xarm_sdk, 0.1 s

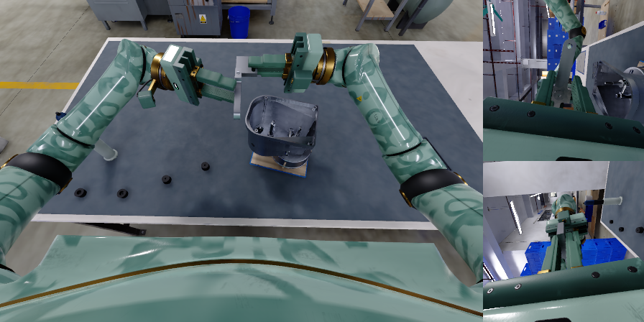R 484 -17 1107, 0 100 0, 17 0 -99, 9. L 423 30 1095, -31 -95 -5, 18 -1 -98, 28. Base. Head 1 62. Camera 130 1 1354, 46 1 -89, 2 -100 0
right.set_servo_cartesian([484.3, -17.3, 1107.0, -89.9, -9.6, 0.0])
right.set_gripper_position(73)
left.set_servo_cartesian([422.9, 30.1, 1095.4, -92.7, 9.8, 161.5])
left.set_gripper_position(219)
base.move(0.0, 0.0, 0.0)
head.move(1.2, 62.3)

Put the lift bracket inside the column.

right.set_servo_cartesian([484.2, -17.2, 1107.3, -89.8, -9.6, 0.0])
right.set_gripper_position(0)
left.set_servo_cartesian([419.6, 22.0, 1095.9, -92.7, 9.8, 161.6])
